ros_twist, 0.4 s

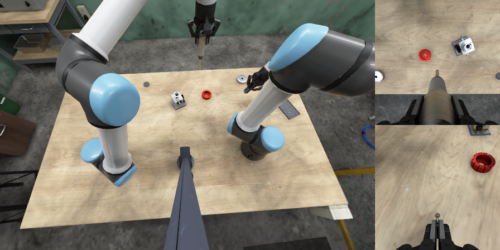R 419 -427 110, -28 56 -78, 92 40 -4, 2. L 492 -109 412, 0 0 -100, 0 100 0, 38. Camera -102 -4 839, 38 -2 -92, -6 -100 0

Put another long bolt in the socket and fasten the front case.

right_twist: {linear: {x: 0.051, y: 0.194, z: 0.048}, angular: {x: 0.47, y: 0.20, z: 0.05}}
right_gripper: {position: 0.000}
left_twist: {linear: {x: 0.000, y: 0.000, z: 0.000}, angular: {x: 0.00, y: 0.00, z: 0.00}}
left_gripper: {position: 0.028}
